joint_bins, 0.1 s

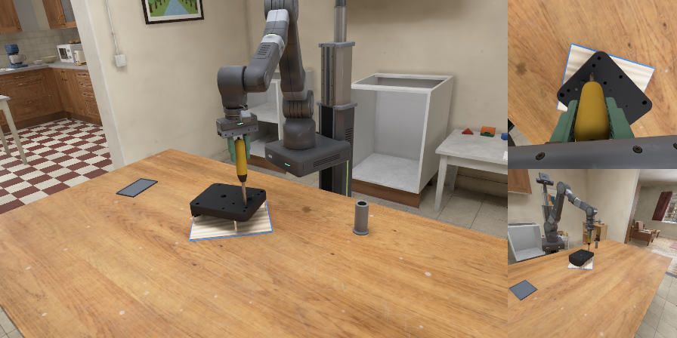R joints -40 37 73 -1 71 -43, 514 298 247, 0 -2 -100, 99 -11 0, 34. Torso joints 449. Base. Camera 969 1173 630, -45 -80 -40, -85 52 -8

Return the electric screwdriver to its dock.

128 128 128 128 128 128 55 128 128 128 128
